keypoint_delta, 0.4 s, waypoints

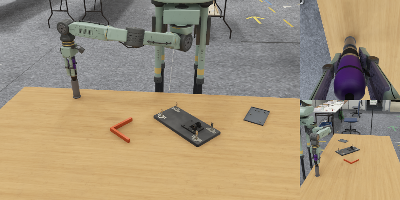R -434 624 1424, 0 100 1, -24 1 -97, 36. Base. Camera 788, 0 50 87, 100 1 0

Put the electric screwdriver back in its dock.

R501503500503500517493499480 B500499500
